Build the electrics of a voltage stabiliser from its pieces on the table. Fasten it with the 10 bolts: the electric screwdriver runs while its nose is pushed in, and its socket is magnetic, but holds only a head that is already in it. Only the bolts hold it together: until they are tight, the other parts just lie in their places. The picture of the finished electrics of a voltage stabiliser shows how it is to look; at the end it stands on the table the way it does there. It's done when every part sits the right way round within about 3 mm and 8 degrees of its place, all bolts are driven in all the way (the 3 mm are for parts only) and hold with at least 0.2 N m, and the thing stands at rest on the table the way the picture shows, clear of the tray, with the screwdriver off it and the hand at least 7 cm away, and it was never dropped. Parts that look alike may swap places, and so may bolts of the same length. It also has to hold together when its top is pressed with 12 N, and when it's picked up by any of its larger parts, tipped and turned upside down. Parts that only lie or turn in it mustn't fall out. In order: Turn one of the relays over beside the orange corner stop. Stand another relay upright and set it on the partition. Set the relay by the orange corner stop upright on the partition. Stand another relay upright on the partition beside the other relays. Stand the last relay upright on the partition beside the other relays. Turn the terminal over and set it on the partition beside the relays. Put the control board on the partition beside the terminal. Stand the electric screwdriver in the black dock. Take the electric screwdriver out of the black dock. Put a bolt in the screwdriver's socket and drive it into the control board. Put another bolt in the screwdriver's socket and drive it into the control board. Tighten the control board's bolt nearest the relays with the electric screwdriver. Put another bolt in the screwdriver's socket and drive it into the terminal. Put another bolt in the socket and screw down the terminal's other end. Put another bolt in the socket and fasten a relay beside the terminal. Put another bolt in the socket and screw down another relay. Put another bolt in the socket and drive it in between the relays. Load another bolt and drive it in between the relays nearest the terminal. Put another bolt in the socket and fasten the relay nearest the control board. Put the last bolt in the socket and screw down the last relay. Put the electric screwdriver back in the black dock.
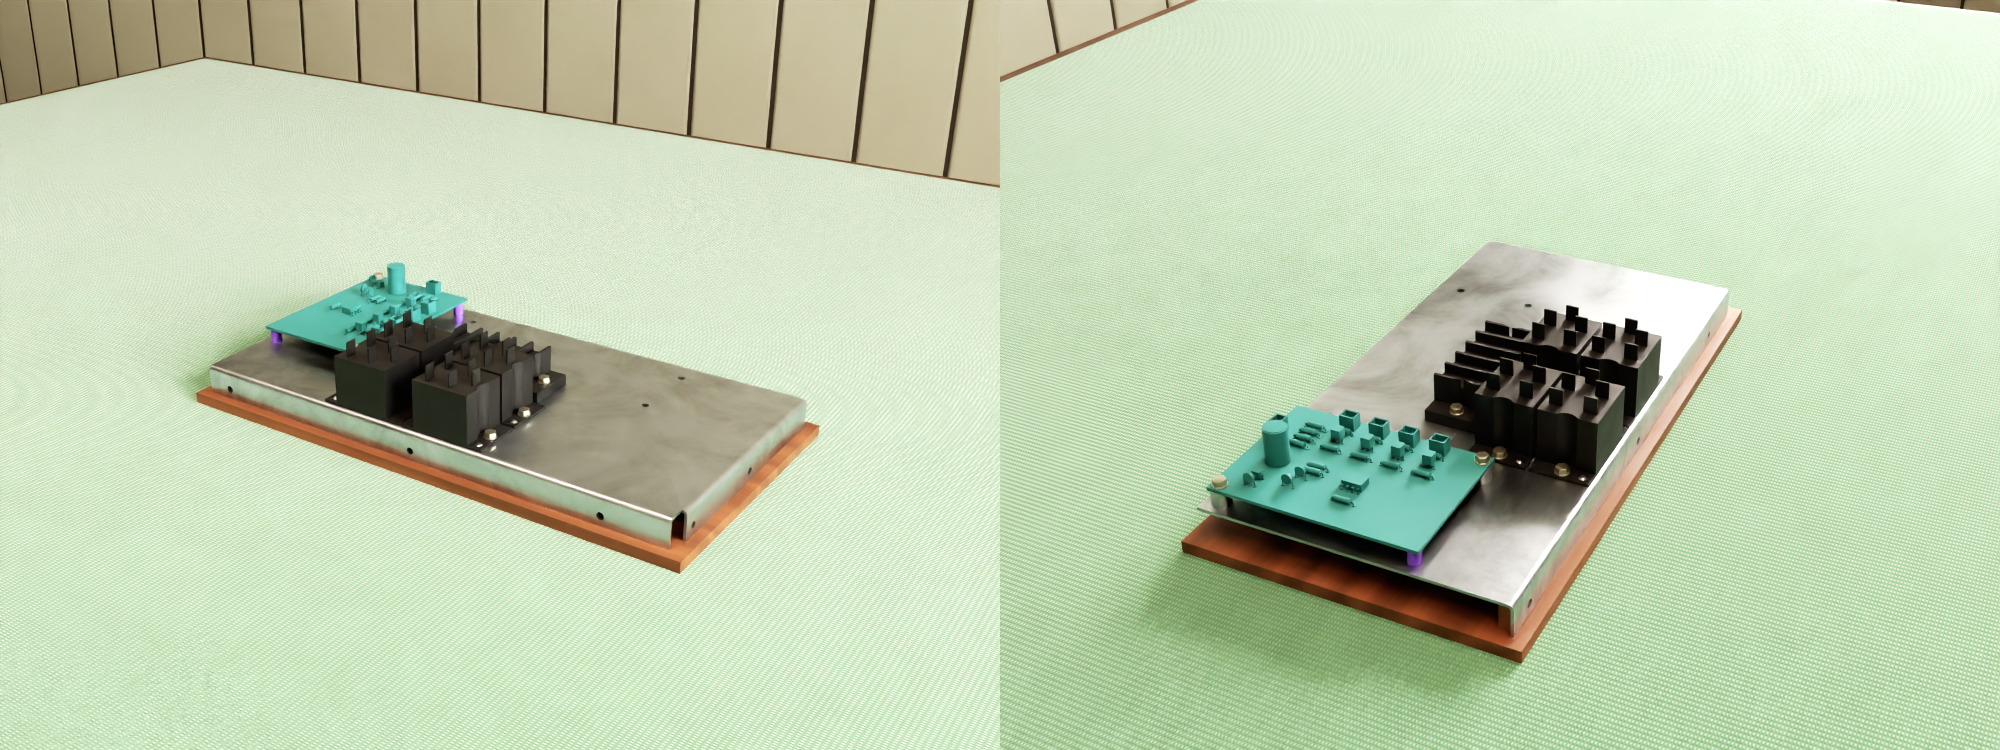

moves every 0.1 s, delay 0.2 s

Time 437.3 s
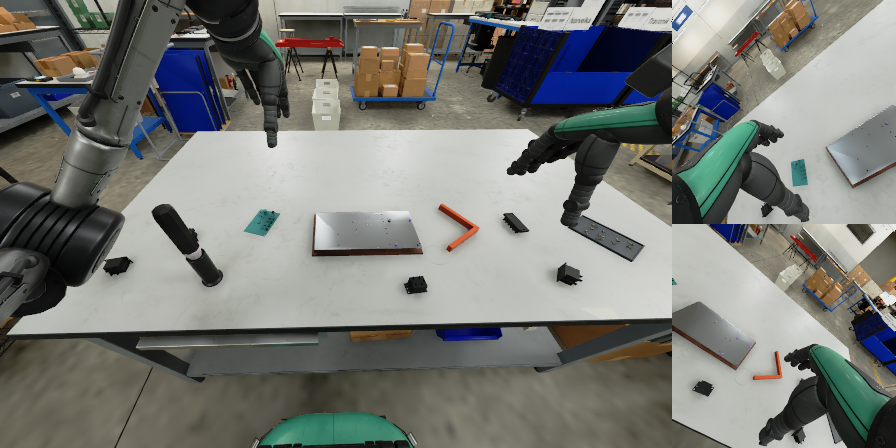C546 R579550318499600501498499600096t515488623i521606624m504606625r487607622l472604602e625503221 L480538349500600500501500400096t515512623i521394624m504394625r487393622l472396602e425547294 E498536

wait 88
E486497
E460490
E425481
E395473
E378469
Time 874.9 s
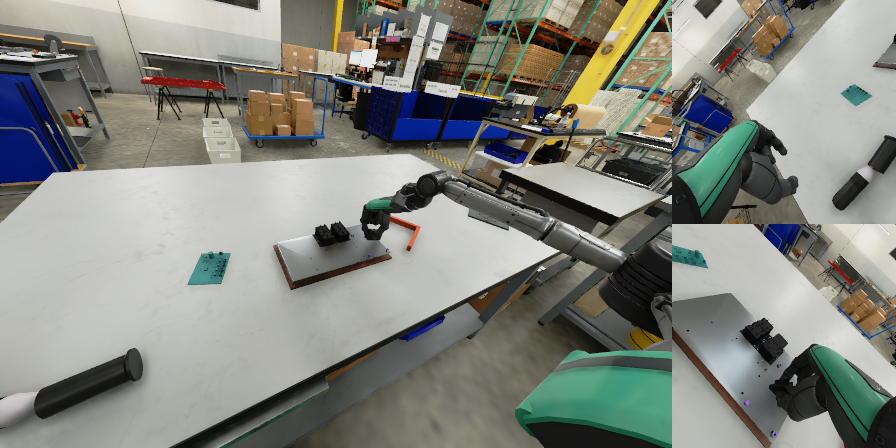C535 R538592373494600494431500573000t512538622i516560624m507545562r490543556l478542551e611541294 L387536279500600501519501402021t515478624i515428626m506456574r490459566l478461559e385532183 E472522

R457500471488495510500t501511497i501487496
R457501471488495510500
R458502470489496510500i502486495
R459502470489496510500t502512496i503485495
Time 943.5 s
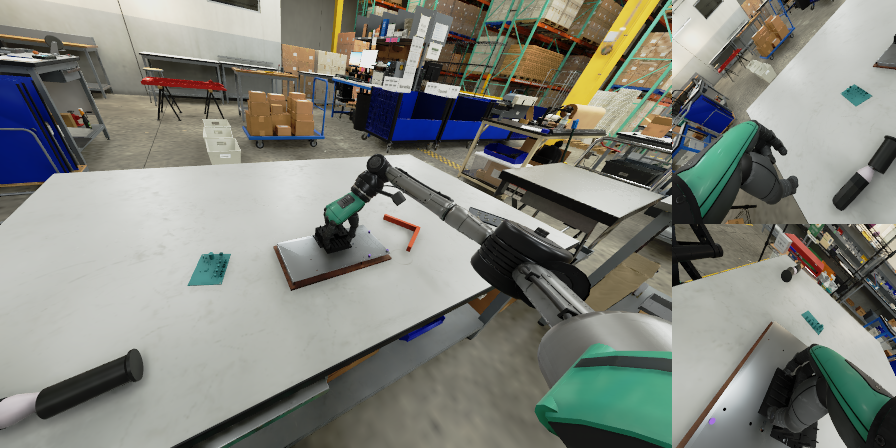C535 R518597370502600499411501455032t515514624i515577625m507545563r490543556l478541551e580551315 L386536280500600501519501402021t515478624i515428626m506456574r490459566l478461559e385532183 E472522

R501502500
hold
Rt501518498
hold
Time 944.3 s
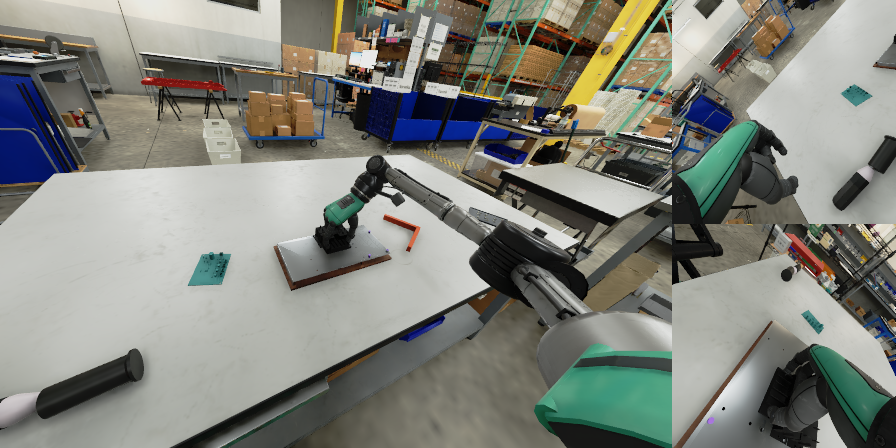C535 R518598370501600499411501455032t515514625i515577625m507545563r490543556l478541551e580551315 L386536280500600501519501402021t515478624i515428626m506456574r490459566l478461559e385532183 E472522

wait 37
Rt500517497
hold
hold
hold
hold
hold
hold
hold
hold
hold
Rt500510499i501488498
Rt500502500i500498500
Rt500499500i500501500
R501501500t500498500i500501500
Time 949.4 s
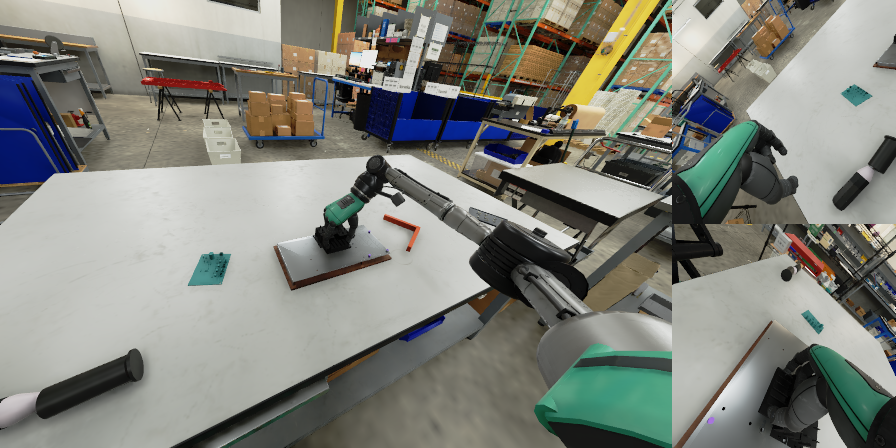C535 R518598370501600500411501455032t515514624i515578625m507545563r490543556l478541551e580551315 L386536280500600501519501402021t515478624i515428626m506456574r490459566l478461559e385532183 E472522

Rt500498500i500501500
Rt500497500i500502500
Rt500497500i500503500
hold
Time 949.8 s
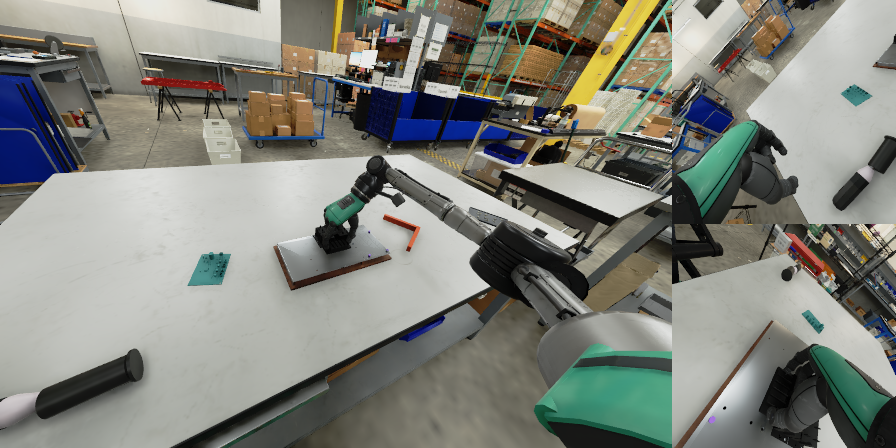C535 R518598370501600500411501455036t515512624i514580625m507545563r490543556l478541551e580551315 L386536280500600501519501402021t515478624i515428626m506456574r490459566l478461559e385532183 E472522

Ri500503500
hold
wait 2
Rm500499504r500498504l500499503
Rt500501500i501499500m500498507r501497504l500498505
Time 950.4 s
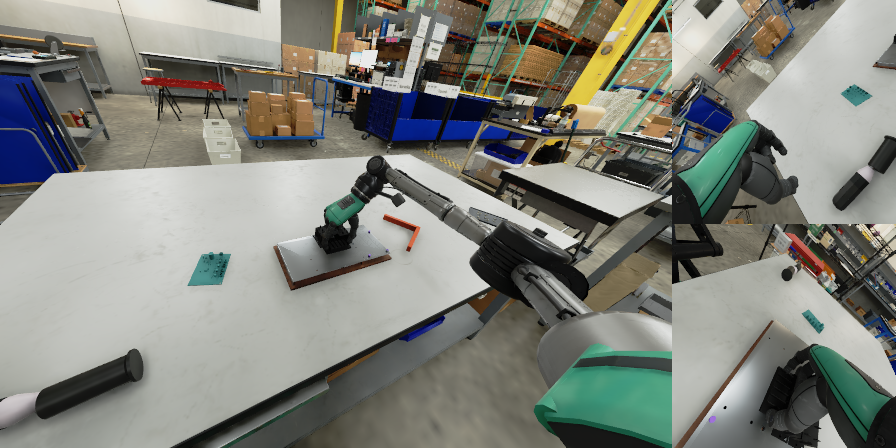C535 R518598370502600499411501455040t515509624i514584625m507545563r489543556l478541551e580551315 L386536280500600501519501402021t515478624i515428626m506456574r490459566l478461559e385532183 E472522

Rm500498507r500499505l501498505
Rm500500506r500499506l500499505
Rm500501504l500500503
Rl500500502
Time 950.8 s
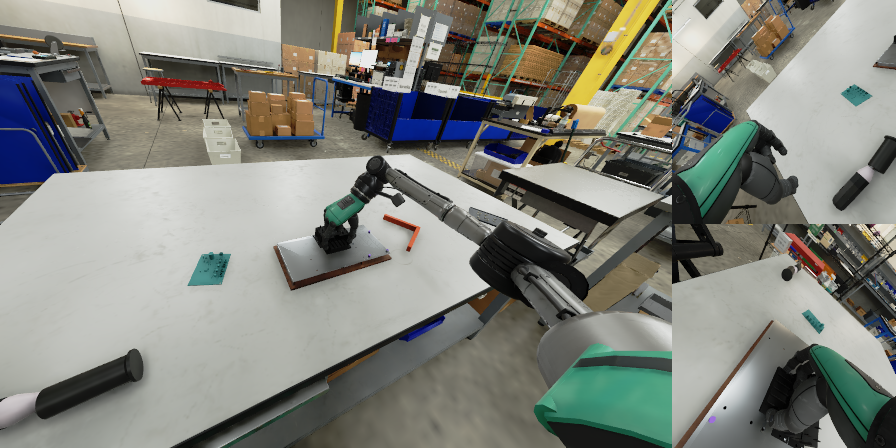C535 R518598370502600500411501455038t515510624i515583625m507543569r490541560l479539556e580551315 L386536280500600501519501402021t515478624i515428626m506456574r490459566l478461559e385532183 E472522

hold
hold
Rm500500501r500500501
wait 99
R500499500
R500495500
R500489499
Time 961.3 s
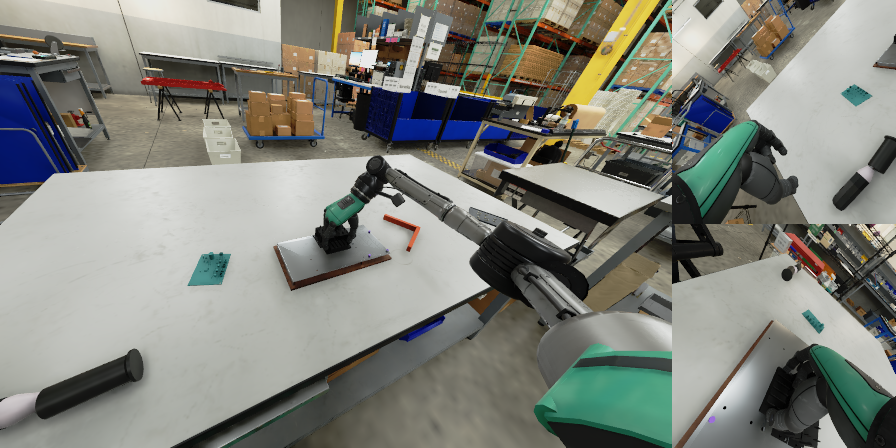C535 R518598370502600500411501455038t515510624i515583625m507544574r490540566l479539559e580551315 L386536280500600501519501402021t515478624i515428626m506456574r490459566l478461559e385532183 E472522

R500484499l500500501
R500481499
R500479500
R500480500
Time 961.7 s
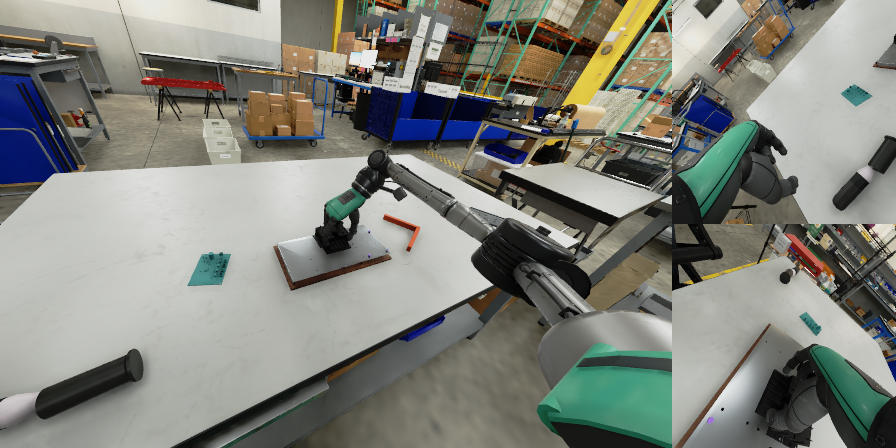C535 R518593370502600500411501455038t515510624i515583625m507544574r490540566l479539559e580550315 L386536280500600501519501402021t515478624i515428626m506456574r490459566l478461559e385532183 E472522

R500487500500499500500
hold
hold
hold
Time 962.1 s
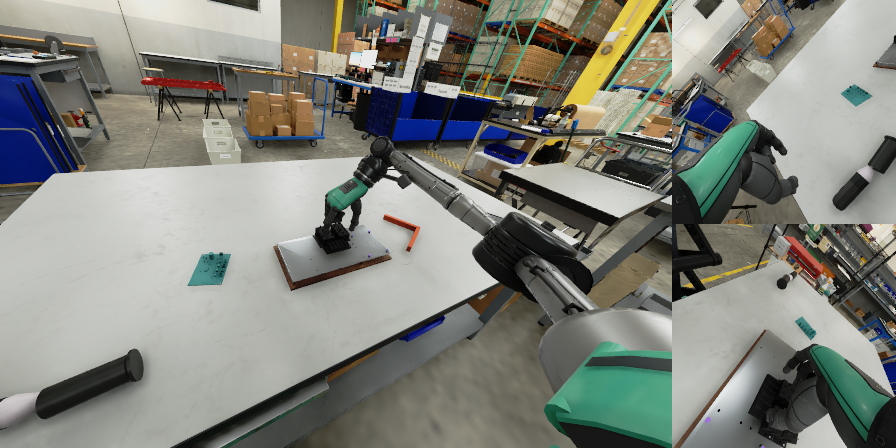C535 R518587370502600500411501455038t515510624i515583625m507544574r490540566l479539560e580548315 L386536280500600501519501402021t515478624i515428626m506456574r490459566l478461559e385532183 E472522

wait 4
Rt500499500i500501500
Rt500495501i500507501
Rt500487500i500515500
Rt500481499i500518499
Rt500483498i500514498
hold
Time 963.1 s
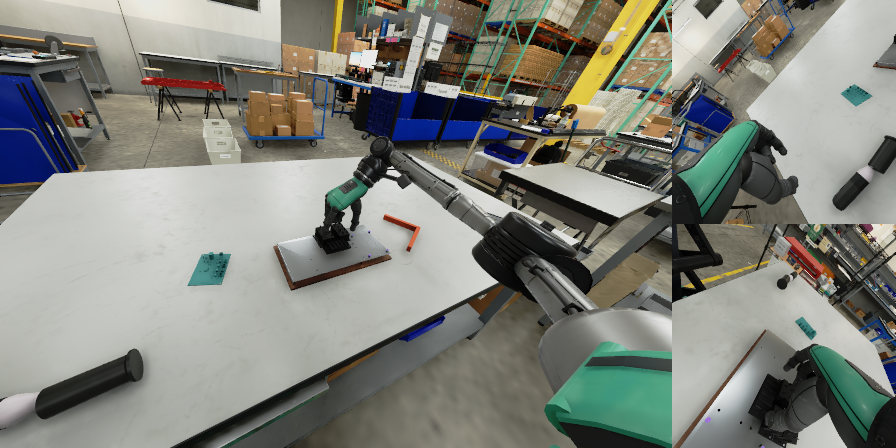C535 R518587370502600500411501454044t515507625i515588626m507544574r490540566l479539560e580548315 L386536280500600501519501402021t515478624i515428626m506456574r490459566l478461559e385532183 E472522

hold
hold
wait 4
R496500499t500504501i500495501
R487501497t500510501i500489501
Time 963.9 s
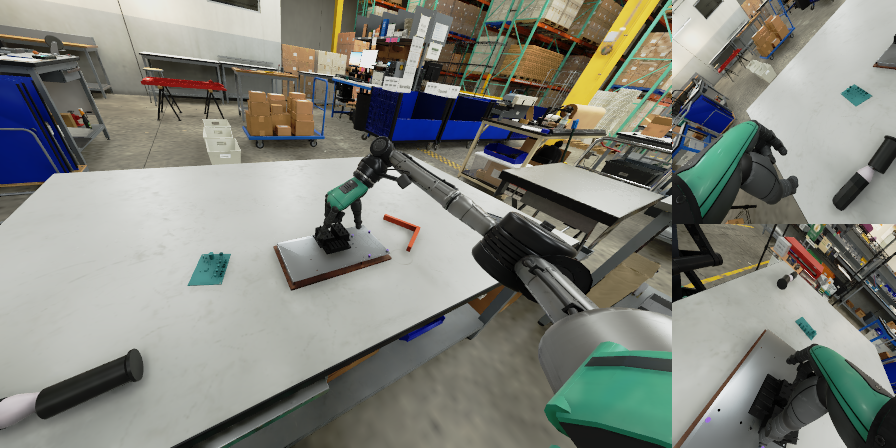C535 R518587370502600500411501454071t515488623i515604624m507544574r490540566l479539560e580548315 L386536280500600501519501402021t515478624i515428626m506456574r490459566l478461559e385532183 E472522

R476503496500503500500t500513501i500488500
R467504494500508500500t500512499
R463503493500513500500t500510494i500492490e495501502
R462502492500516500500t500512487i500488483
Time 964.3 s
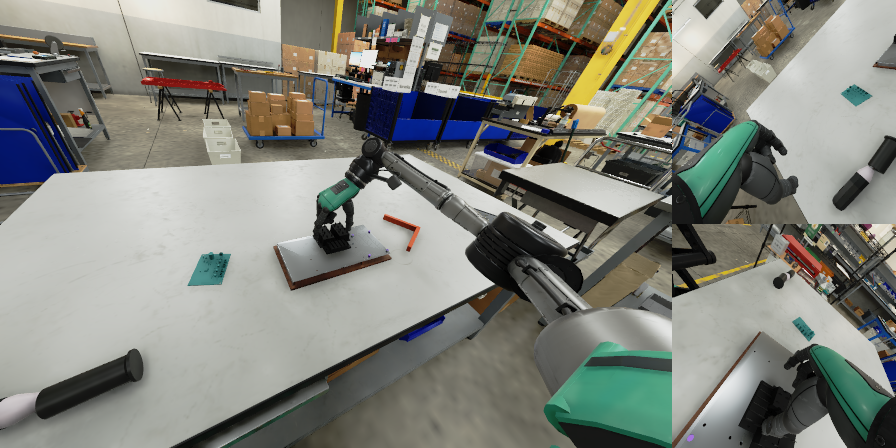C535 R511588369502600499410501457053t515499624i515591625m507544574r490540566l479539560e578548316 L386536280500600501519501402021t515478624i515428626m506456574r490459566l478461559e385532183 E472522

R464502493501519500500t501511484i501489484
R465503494501520501500t501509488i501490491
R467503495500520501500t501511494i501490498
R468502495500519501500t501510498i501489500
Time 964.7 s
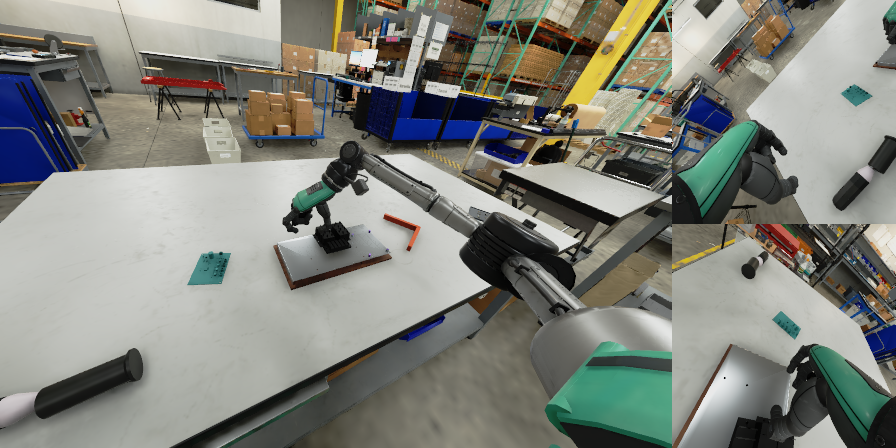C535 R497589366502600499403502477033t516513613i516578610m507544574r490540566l479539560e576549316 L387536279500600501519501402021t515478624i515428626m506456574r490459566l478461559e385532183 E472522

R469502495501519501500t501510499i501495500
R471502494501519501500t500503500i500499500
R472502492500519501500t500498499i501498498m500500499r500500499l500500499
R471503493500519500500t500501498i501493497m500500497r500500497l500500497e490496502
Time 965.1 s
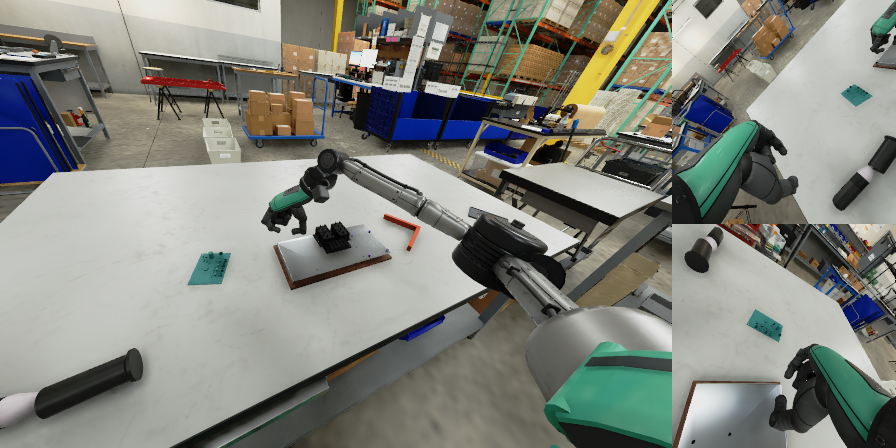C535 R482590364501600499400501508014t517526606i517567608m507544574r490540566l479539560e573550317 L387536279500600501519501402021t515478624i515428626m506456574r490459566l478461559e385532183 E472522

R471503494501520500500t501506497i502490496l501500497
R471502494501520500500t500507498i501492498m500500497r500500497
R471503494500519501500t501507499m500500497r500500497l501501498
R470502495500519501500t500498502i498507504m500500502r500500502l500500502
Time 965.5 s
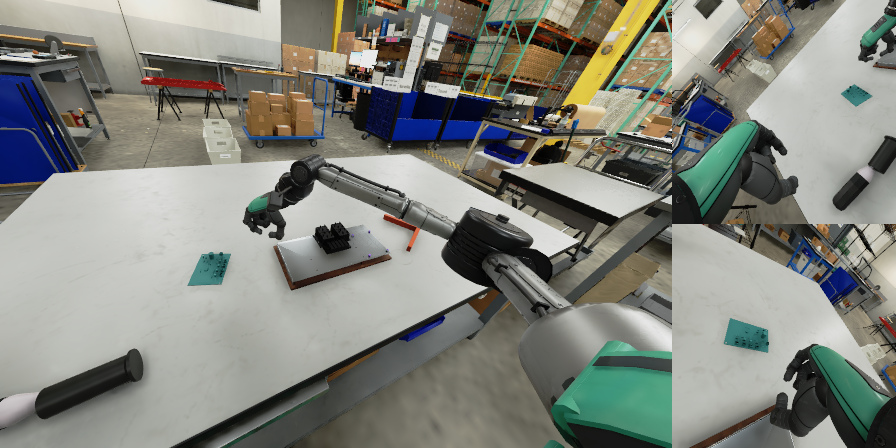C535 R470592362501600499407501536007t517529604i519559604m507544571r490540563l479539557e568549318 L386536280500600501519501402021t515478624i515428626m506456574r490459566l478461559e385532183 E472522

R469503495501520500500m500500502r500501503
R468504494501520500500t500496502
R467504493501519500500m500500502r500500502l500500502
R465504494500519500500m500500503l500500501
